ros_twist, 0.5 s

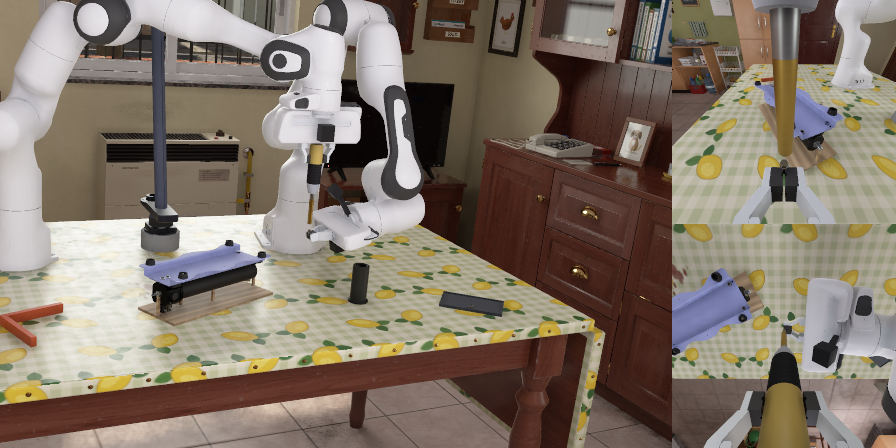R 417 230 331, 0 0 -100, 0 100 0, 31. L 417 241 148, 0 -98 -20, -100 0 0, 2. Camera 2086 -572 699, -85 45 -27, 44 89 9

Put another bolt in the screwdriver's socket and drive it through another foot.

right_twist: {linear: {x: 0.002, y: 0.002, z: -0.010}, angular: {x: 0.00, y: 0.00, z: 0.00}}
right_gripper: {position: 0.000}
left_twist: {linear: {x: 0.000, y: 0.000, z: 0.000}, angular: {x: 0.00, y: 0.00, z: 0.00}}
left_gripper: {position: 0.003}
